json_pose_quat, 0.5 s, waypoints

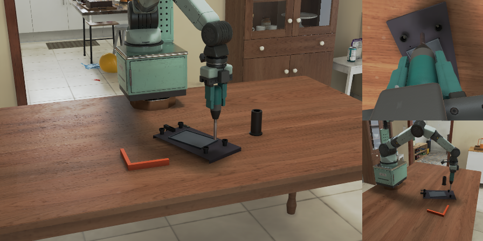R 574 54 177, 0 0 -100, 28 -96 0, 37. Camera 1975 -530 685, -89 30 -35, 32 95 -1
{"arm": {"position": [0.574, 0.054, 0.177], "rotation": [0.002, 0.990, 0.143, 0.001], "gripper": 0.037}}

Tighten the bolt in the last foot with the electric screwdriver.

{"arm": {"position": [0.557, 0.098, 0.167], "rotation": [0.001, 0.989, 0.151, 0.000], "gripper": 0.000}}
